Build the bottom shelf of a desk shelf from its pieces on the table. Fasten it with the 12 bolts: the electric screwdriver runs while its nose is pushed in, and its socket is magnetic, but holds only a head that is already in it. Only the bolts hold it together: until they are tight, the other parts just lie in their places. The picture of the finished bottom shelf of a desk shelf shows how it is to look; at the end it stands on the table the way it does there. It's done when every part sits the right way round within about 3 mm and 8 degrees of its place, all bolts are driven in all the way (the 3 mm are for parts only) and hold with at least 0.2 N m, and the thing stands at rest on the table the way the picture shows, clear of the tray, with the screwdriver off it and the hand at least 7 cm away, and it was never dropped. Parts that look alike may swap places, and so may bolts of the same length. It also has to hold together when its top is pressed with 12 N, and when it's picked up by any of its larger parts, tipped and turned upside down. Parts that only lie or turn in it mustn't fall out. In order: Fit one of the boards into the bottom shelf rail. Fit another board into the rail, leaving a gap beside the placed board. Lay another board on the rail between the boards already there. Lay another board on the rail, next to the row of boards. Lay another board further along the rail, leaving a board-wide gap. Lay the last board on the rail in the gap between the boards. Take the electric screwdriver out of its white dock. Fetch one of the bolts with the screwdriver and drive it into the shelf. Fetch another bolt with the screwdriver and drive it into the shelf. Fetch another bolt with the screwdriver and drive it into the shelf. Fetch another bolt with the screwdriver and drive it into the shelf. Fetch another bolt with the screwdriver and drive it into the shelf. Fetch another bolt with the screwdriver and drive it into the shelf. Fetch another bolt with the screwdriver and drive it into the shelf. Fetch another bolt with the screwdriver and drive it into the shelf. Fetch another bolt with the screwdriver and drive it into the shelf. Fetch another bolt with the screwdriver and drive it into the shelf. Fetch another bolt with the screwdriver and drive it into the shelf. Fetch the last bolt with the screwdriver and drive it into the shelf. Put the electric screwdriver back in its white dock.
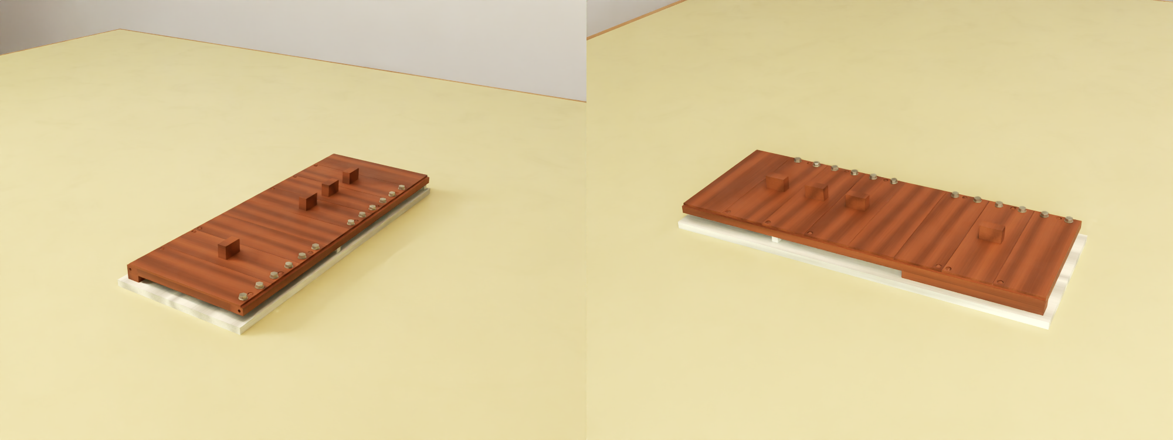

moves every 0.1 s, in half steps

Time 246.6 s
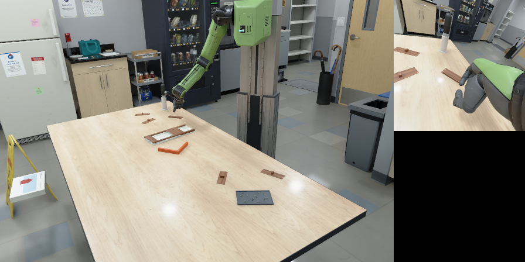C523 R456669746473595513522493597004t517533606i518561608m506543574r490540566e510590759

B500500429
R498498494 B500500435
R494496482499498498500 B500500444
R488494474496496498500 B500500456
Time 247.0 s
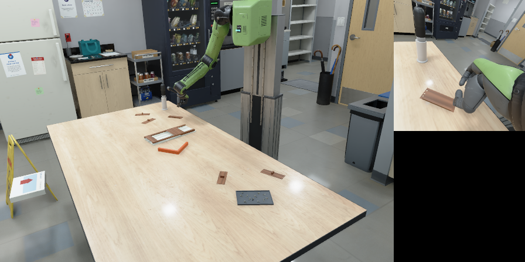C523 R463669770476596518540493591004t517533606i518561608m506543574r490540566e519590772

R483492468495494496500 B500500470
R479490460493492498500 B500500484
R477490457492490496500
R481492462492492496500
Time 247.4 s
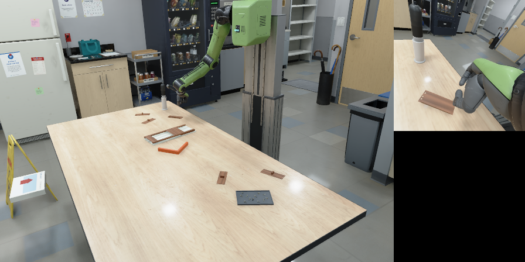C523 R463667770478597514541496591004t517533606i518561608m506543574r490540566e520591773

R485494471496494498500
R493496485497496500500
hold
R500500497
